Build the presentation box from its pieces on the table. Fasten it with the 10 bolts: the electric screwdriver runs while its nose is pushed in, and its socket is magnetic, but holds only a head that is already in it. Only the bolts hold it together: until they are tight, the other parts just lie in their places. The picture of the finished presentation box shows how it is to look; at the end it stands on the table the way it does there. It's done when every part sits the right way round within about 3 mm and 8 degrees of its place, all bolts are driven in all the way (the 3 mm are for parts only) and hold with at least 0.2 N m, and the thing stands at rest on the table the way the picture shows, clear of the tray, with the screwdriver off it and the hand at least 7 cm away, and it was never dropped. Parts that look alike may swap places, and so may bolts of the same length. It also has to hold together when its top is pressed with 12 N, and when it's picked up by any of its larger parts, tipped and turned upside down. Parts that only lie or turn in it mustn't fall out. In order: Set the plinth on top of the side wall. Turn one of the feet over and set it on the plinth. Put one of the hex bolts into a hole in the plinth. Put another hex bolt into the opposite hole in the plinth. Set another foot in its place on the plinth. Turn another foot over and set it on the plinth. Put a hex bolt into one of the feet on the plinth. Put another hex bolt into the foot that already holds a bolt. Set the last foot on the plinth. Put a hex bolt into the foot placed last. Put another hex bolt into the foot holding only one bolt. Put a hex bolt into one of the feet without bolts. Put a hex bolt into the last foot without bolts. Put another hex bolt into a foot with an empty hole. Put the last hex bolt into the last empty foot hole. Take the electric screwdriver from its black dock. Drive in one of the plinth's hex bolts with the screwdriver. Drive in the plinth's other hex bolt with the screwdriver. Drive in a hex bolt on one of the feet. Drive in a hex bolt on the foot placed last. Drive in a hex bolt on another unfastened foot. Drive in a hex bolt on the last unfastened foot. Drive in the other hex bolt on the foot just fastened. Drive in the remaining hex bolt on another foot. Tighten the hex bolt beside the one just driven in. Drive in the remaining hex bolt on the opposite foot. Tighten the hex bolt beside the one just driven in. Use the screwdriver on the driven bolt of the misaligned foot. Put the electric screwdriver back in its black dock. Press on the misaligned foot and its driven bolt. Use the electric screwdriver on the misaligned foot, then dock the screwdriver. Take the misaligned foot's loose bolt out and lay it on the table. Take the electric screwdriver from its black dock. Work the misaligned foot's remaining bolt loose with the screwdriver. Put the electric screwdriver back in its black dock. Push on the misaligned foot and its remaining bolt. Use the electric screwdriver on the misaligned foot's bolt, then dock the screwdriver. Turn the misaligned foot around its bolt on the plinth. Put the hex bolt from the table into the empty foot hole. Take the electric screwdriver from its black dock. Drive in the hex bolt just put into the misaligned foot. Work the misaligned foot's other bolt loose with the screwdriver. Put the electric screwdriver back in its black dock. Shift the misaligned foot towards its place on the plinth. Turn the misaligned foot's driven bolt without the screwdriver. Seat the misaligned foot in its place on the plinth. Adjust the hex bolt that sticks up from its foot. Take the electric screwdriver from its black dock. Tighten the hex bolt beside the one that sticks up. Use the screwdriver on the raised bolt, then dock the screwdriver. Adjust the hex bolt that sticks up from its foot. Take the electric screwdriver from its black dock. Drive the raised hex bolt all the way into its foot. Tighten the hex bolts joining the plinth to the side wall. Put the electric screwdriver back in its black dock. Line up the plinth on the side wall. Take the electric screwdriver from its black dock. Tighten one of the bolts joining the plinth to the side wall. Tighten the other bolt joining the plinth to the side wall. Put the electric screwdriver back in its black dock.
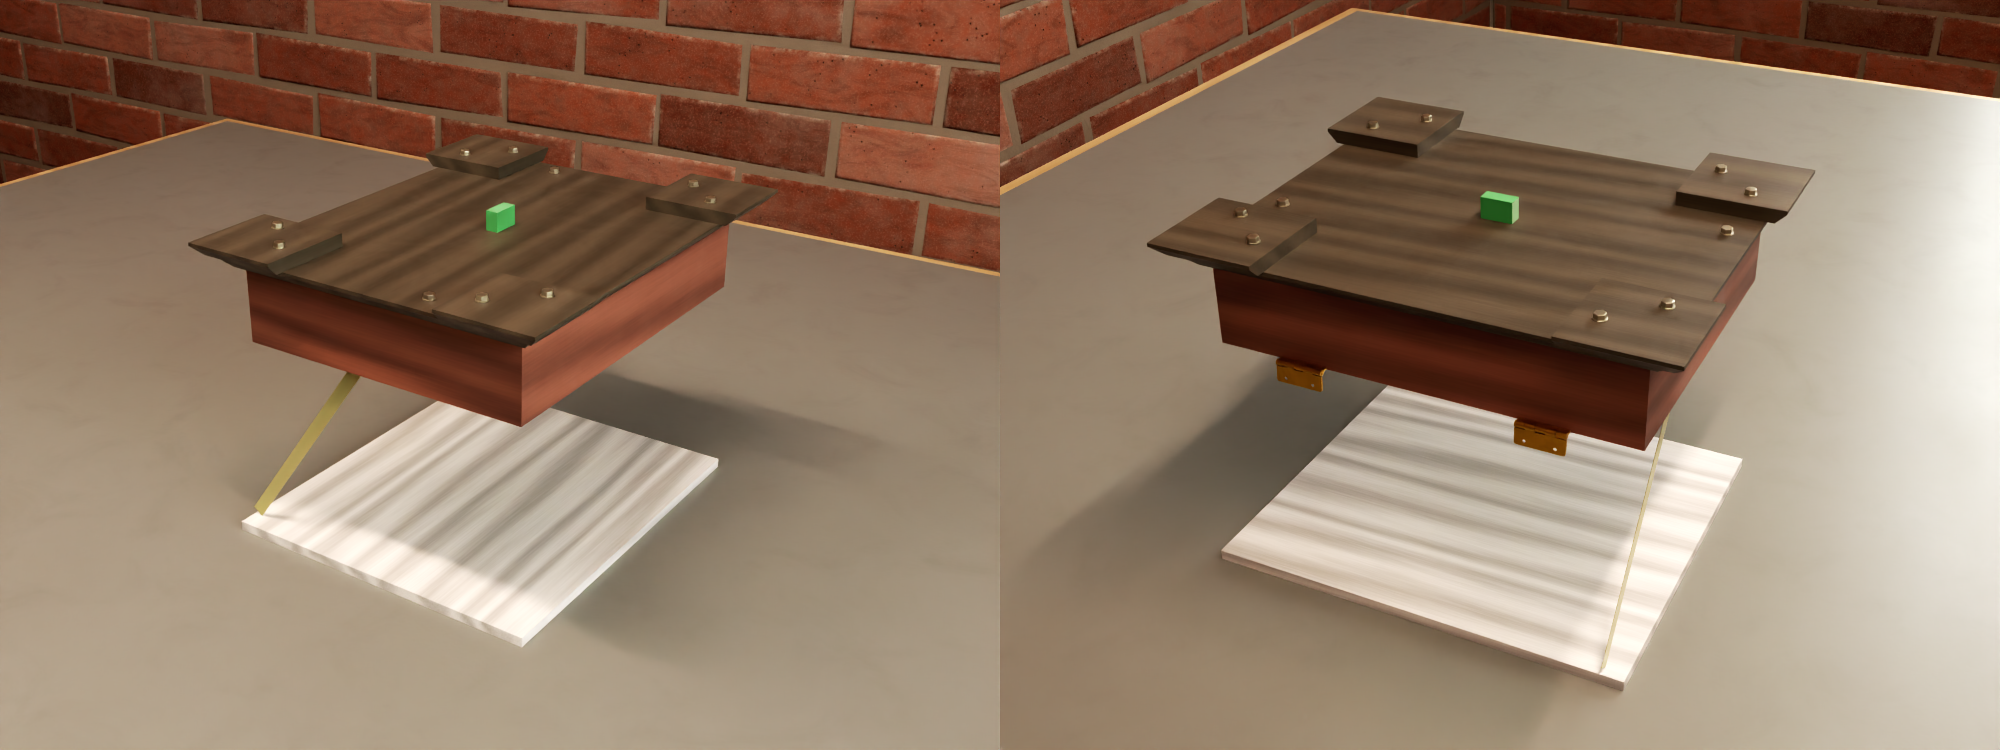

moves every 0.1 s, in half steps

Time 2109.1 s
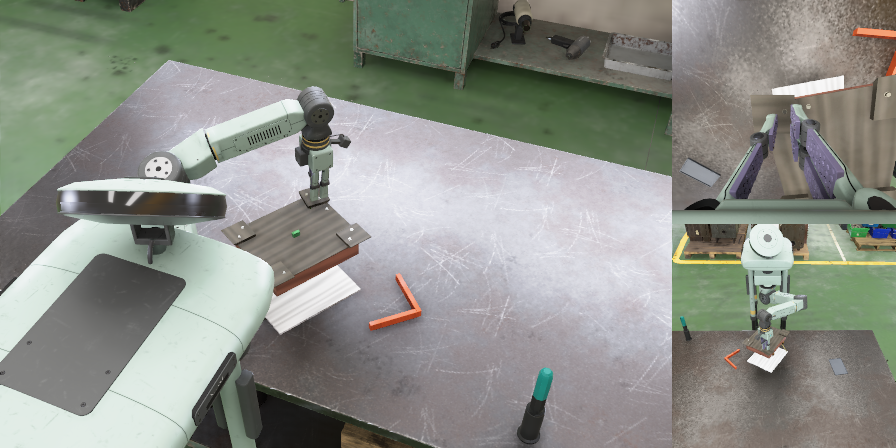C544 R483801599498600503542504409016e404760560

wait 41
R500502500500502500495
R500504500500506500500
R500508500500508500500
R500512502500512500500
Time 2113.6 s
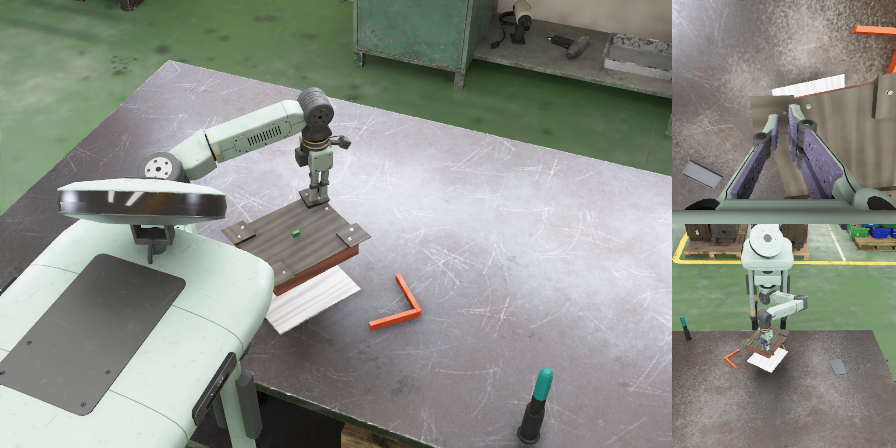C544 R483802599498600503539504408011e404761560

R500514502498514500500
R500510500498510500500
R500506500
R500506500500502500500
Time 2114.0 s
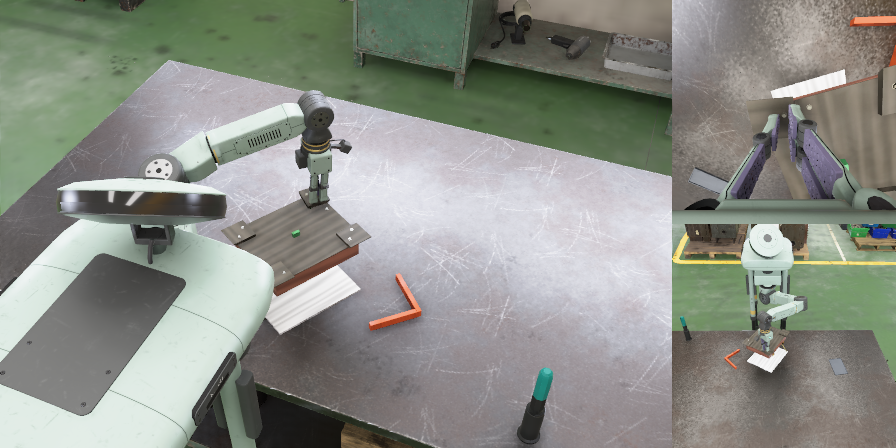C544 R483804599498600503533503406011e403762561

hold
R500504500
hold
hold
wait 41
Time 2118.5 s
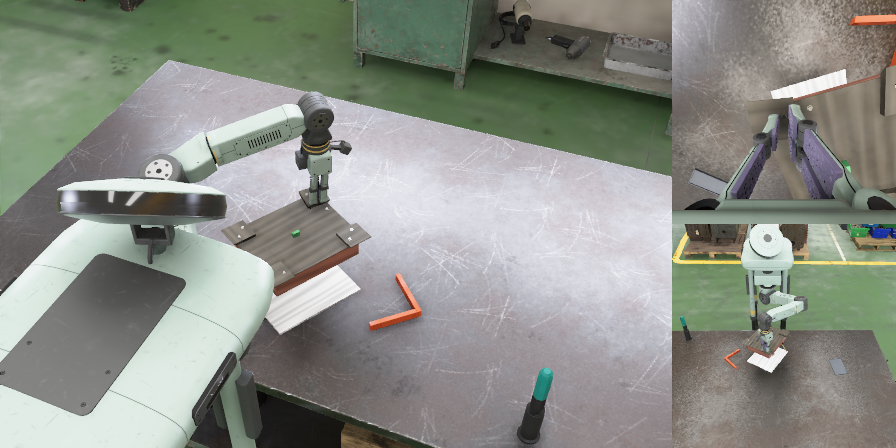C544 R483805599498600503532503405011e403762561

R500500500500500500489
hold
hold
hold
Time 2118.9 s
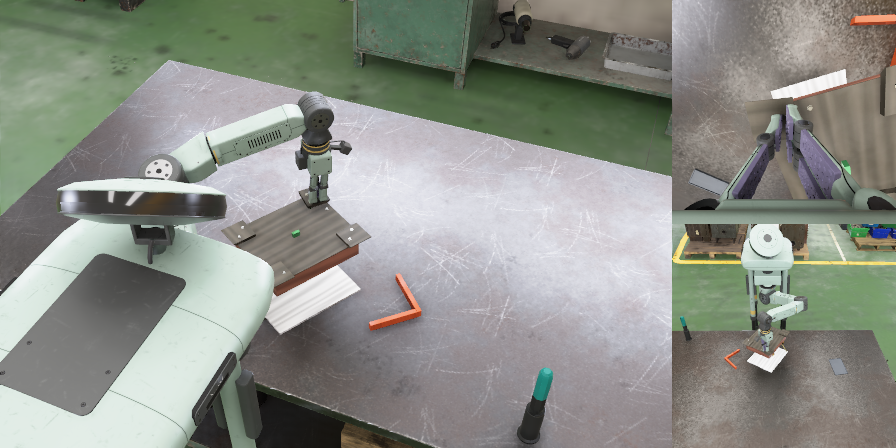C544 R483805599498600503532503405004e403762561

hold
hold
hold
hold
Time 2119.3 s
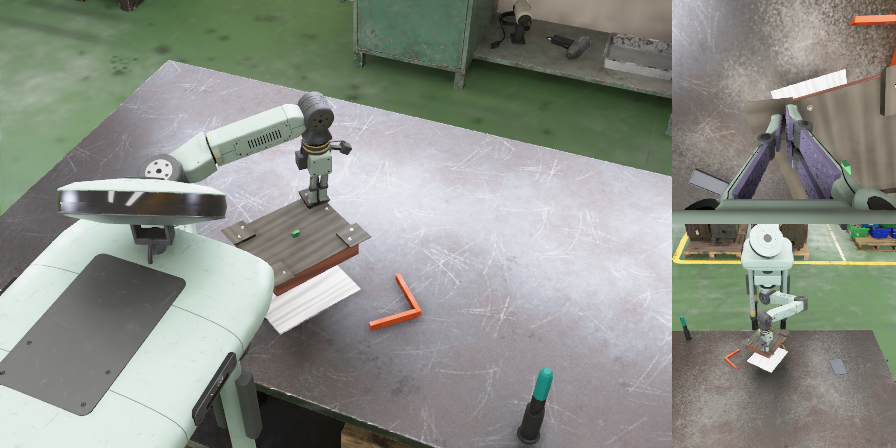C544 R483805599498600503532503405004e403762561

hold
hold
hold
hold
